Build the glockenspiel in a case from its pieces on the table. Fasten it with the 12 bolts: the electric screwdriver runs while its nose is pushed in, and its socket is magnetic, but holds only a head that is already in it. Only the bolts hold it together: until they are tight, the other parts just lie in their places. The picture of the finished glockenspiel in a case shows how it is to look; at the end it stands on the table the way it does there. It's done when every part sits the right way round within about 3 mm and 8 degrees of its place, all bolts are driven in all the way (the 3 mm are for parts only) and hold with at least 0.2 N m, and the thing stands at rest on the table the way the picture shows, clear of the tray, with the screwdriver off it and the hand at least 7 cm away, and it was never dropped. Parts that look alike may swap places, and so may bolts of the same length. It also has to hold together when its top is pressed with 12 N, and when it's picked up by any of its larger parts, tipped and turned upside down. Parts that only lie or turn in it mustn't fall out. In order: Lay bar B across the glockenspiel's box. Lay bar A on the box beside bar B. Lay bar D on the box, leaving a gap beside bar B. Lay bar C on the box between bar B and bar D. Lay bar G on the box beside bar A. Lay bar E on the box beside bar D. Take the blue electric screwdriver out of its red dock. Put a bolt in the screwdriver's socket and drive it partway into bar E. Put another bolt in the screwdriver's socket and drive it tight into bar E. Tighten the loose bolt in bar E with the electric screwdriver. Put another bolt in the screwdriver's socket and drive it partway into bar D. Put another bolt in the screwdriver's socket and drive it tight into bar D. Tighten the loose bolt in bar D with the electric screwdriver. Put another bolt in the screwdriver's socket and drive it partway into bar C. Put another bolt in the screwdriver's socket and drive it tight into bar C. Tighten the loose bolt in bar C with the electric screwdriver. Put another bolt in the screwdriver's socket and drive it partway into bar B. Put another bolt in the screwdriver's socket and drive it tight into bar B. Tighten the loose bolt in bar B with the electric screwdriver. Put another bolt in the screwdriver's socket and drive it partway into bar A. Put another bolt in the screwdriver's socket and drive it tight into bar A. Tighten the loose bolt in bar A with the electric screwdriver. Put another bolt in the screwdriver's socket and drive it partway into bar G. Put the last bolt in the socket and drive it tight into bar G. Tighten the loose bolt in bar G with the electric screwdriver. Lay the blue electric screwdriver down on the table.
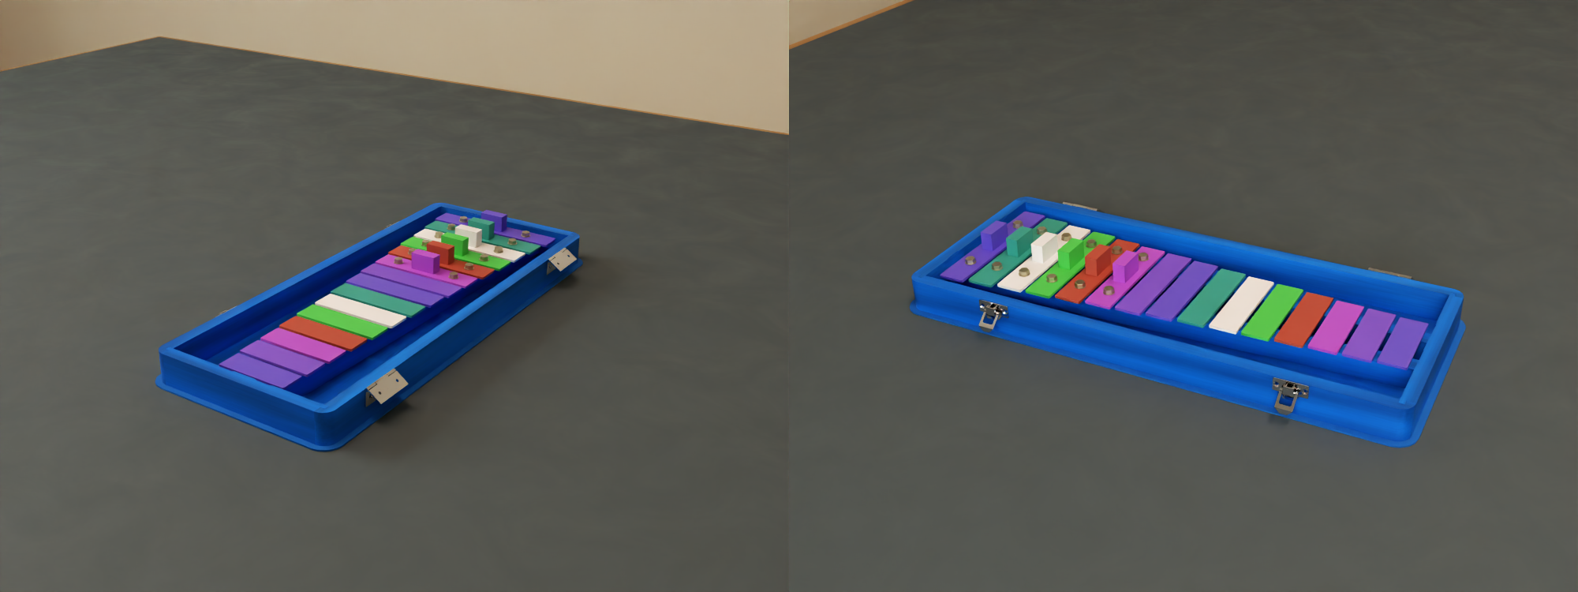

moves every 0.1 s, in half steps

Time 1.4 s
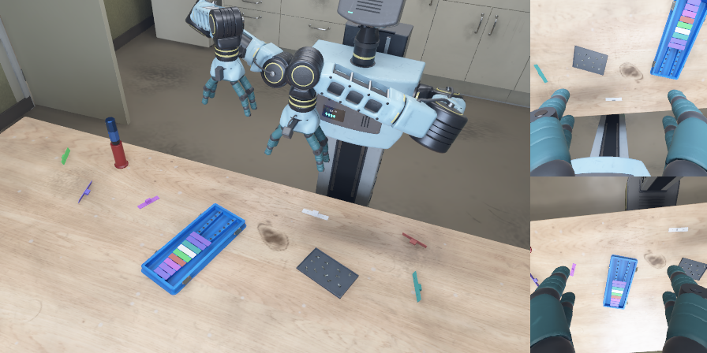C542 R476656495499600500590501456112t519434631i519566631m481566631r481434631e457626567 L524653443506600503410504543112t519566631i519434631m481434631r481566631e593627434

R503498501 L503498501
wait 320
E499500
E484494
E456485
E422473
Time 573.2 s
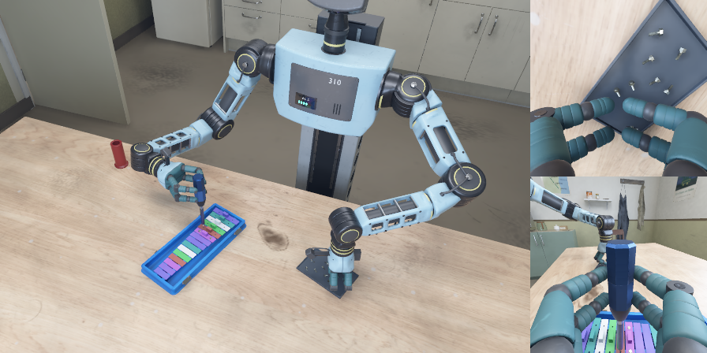C542 R457710464584506446446502416022t519483629i519521631m481521631r481483629e463710551 L555741415511599496505504600007t519512609i519488609m481488609r481511609e623675441

hold
hold
hold
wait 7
R503500501
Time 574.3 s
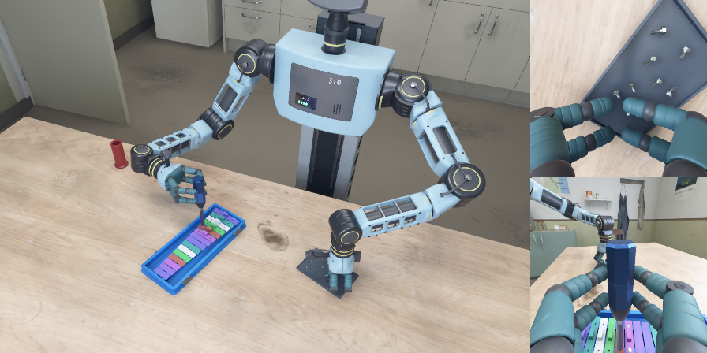C542 R457711464584506446446502416022t519483629i519521631m481521631r481483629e463710551 L555743415511599496505504600007t519512609i519488609m481488609r481511609e623675441

hold
R503502501
R502502504
R502502504
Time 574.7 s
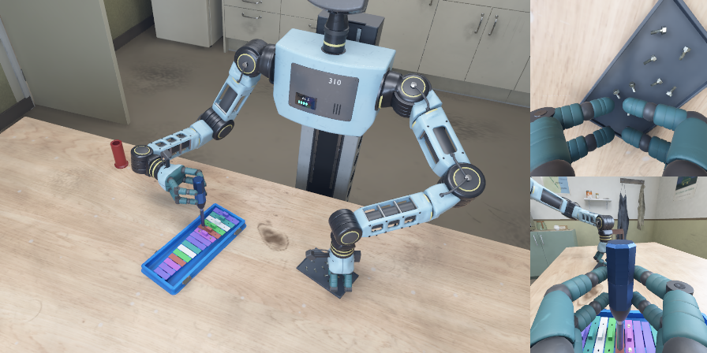C542 R457712464584506446446502416022t519483629i519521631m481521631r481483629e463710551 L555743415511599496505504600007t519512609i519488609m481488609r481511609e623675441

hold
R501500502
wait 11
R503500501
hold
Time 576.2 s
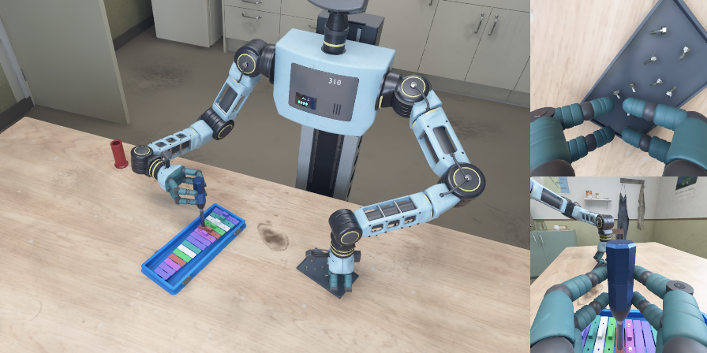C542 R457712464584506446446502416022t519483629i519521631m481521631r481483629e463710551 L555743415511599496505504600007t519512609i519488609m481488609r481511609e623675441

R503502503
R502504504
R501504502
R501504502
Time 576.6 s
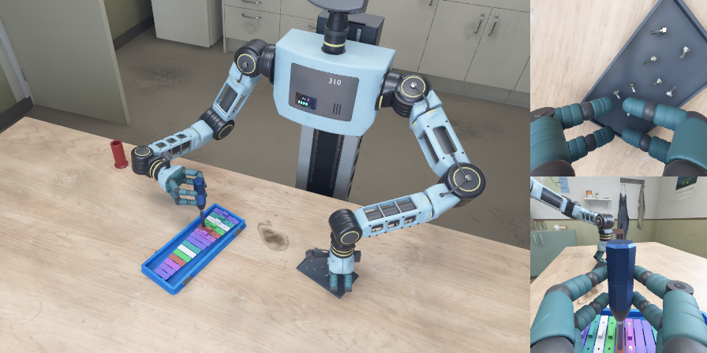C542 R457713464584506446446502416022t519483629i519521631m481521631r481483629e463710551 L555743415511599496505504600007t519512609i519488609m481488609r481511609e623675441

R501504502
R501506502
R501508502
hold
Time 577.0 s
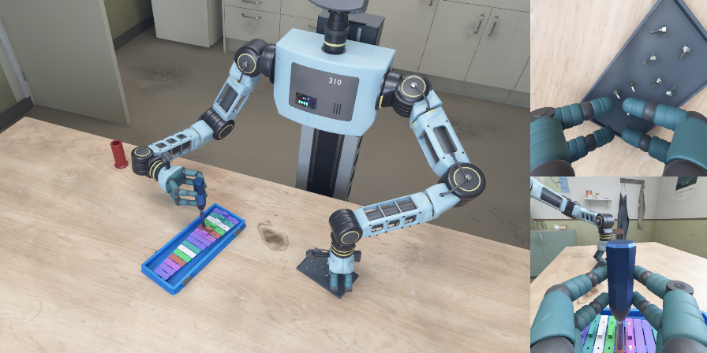C542 R457713464584505446446502416022t519483629i519521631m481521631r481483629e463710551 L555743415511599496505504600007t519512609i519488609m481488609r481511609e623675441

R501506502
R503506501
hold
hold
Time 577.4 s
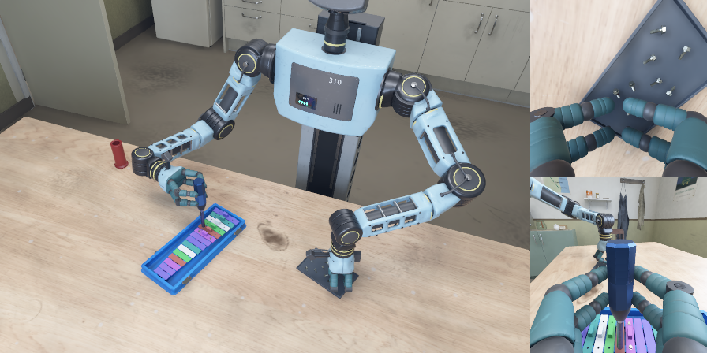C542 R457714464584505446446502416022t519483629i519521631m481521631r481483629e463710551 L555743415511599496505504600007t519512609i519488609m481488609r481511609e623675441

hold
R501504502
hold
hold
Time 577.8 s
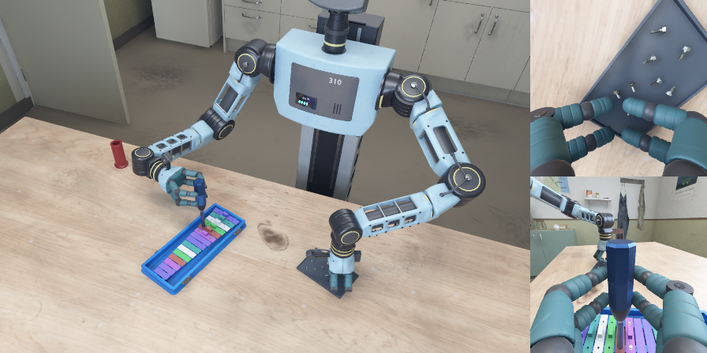C542 R457714464584505446446502416022t519483629i519521631m481521631r481483629e463710551 L555743415511599496505504600007t519512609i519488609m481488609r481511609e623675441

R501502502
R501496502
R501494502
hold
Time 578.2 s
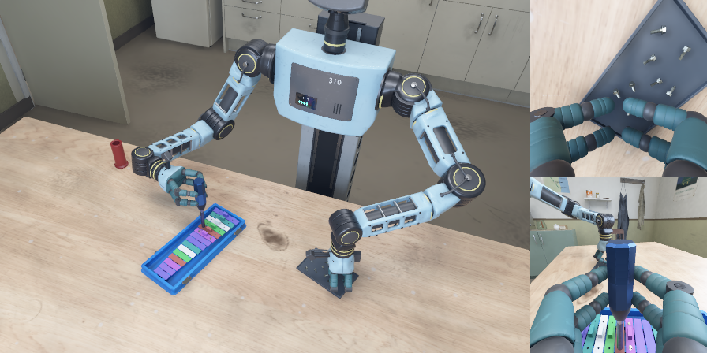C542 R457713464584506446446502416022t519483629i519521631m481521631r481483629e463710551 L555743415511599496505504600007t519512609i519488609m481488609r481511609e623675441

hold
hold
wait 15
R501496502 L501502502
R501490502 L500512500
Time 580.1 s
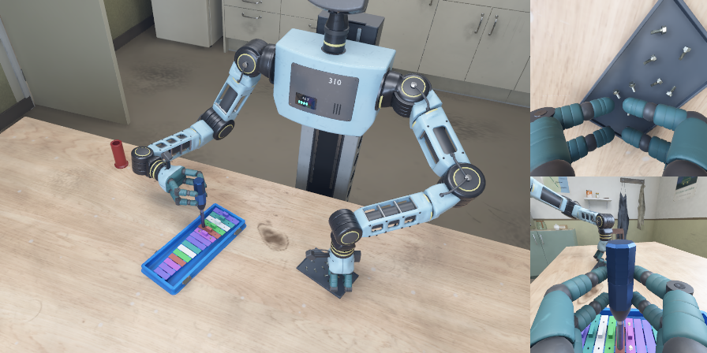C542 R457713464584506446446502416022t519483629i519521631m481521631r481483629e463710551 L555743415511599496505504600007t519512609i519488609m481488609r481511609e623675441

R501478502 L498518501
R501466502 L500518500
R503456501 L501512502
R503450501 L503508501
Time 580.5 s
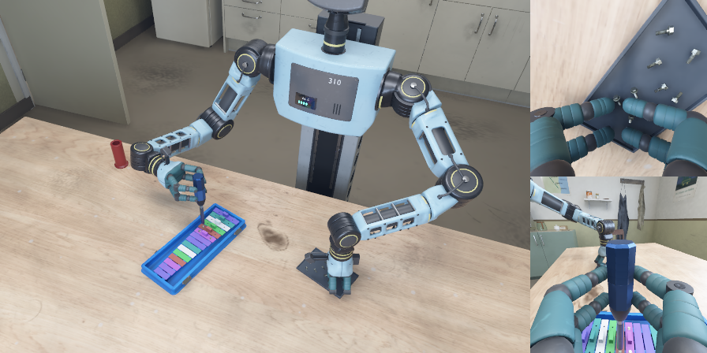C542 R457708464584506446446502416022t519483629i519521631m481521631r481483629e462709551 L555746415511599496505504600007t519512609i519488609m481488609r481511609e622676441

R501452502
R501466502
hold
hold
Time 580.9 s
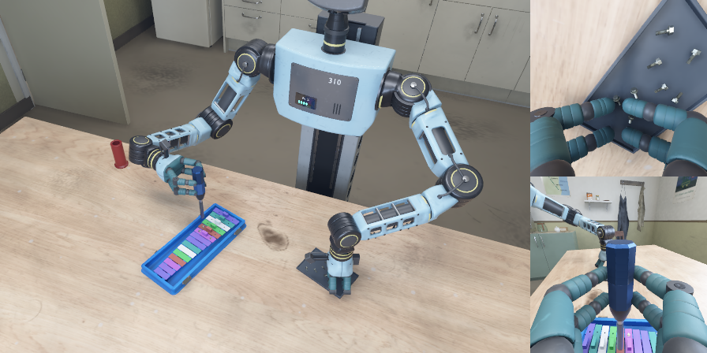C542 R457703464584506446446502416022t519483629i519521631m481521631r481483629e461709551 L555746415511599496505504600007t519511609i519489609m481488609r481511609e622676441

hold
hold
hold
hold
Lt500501501
hold
Li500499501
hold
hold
hold
Li500499502
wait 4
Lt500500501i500500502m500501500r500499500
Lt500495500i500504500m500505500r500495500
Li500505500
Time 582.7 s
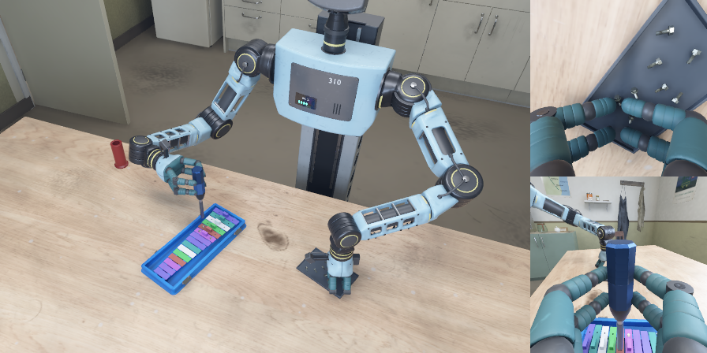C542 R457703464584506446446502416022t519483629i519521631m481521631r481483629e461709551 L555746415511599496505504600002t518509609i519491609m481490609r481509609e622676441

Lt500495500i500505500m500505500r500495500
Li500502501r500498500
Lt500498499i500502499m500504498r500497498
Li500503498m500504497r500496497
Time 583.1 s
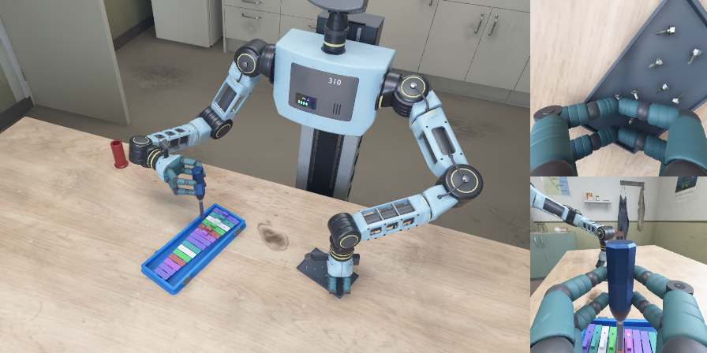C542 R457703464584506446446502416022t519483629i519521631m481521631r481483629e461709551 L555746415511599496505504600000t518505608i519494608m481493609r481506609e622676441

Lt500498499m500504497r500495497
L501500502
Lr500496498
Lm500504497
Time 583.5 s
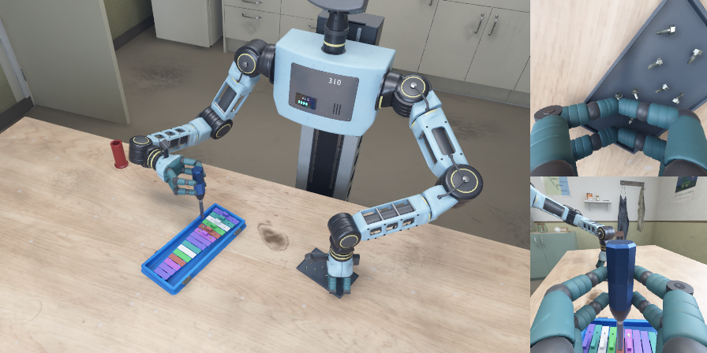C542 R457703464584506446446502416022t519483629i519521631m481521631r481483629e461709551 L555746415511599496505504600000t518505608i519495608m481494609r481506609e622676441

Lt500498499i500504498m500505497r500495497
Lm500506496
Lt500497498i500505497r500494496
L501498502i500506496m500507495r500493495
L501496502
L501494502t500496497i500507495m500508494r500492494
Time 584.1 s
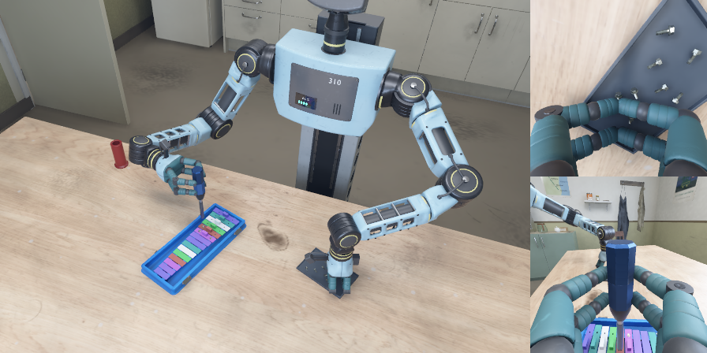C542 R457703464584506446446502416022t519483629i519521631m481521631r481483629e461709551 L554746415511599496505504600000t518505608i519495608m481494609r481505609e622676441

L503492501
L503490501
L503486501
L501484502
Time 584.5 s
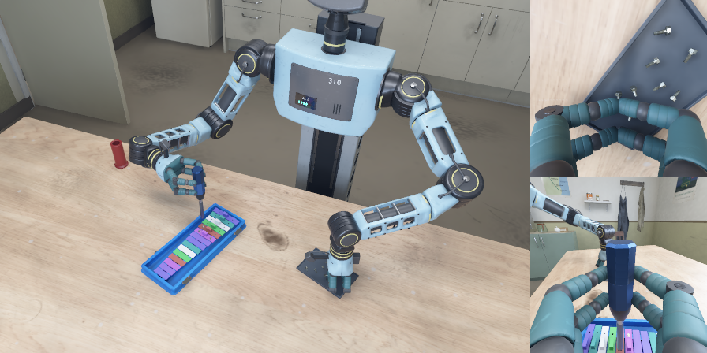C542 R457703464584506446446502416022t519483629i519521631m481521631r481483629e461709551 L555744415511599496505504600000t519505608i519495608m481494609r481505608e622676441

L501482502
L501484502
L501488502
hold
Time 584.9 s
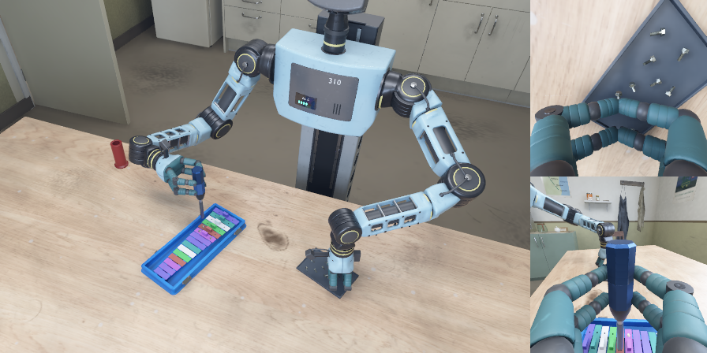C542 R457703464584506446446502416022t519483629i519521631m481521631r481483629e461709551 L555742415511599496505504600000t519505608i519495608m481494609r481505608e623675441

hold
hold
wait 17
R505498496502502499500 L501492502
R514500483509510496500 L499476503499498503500
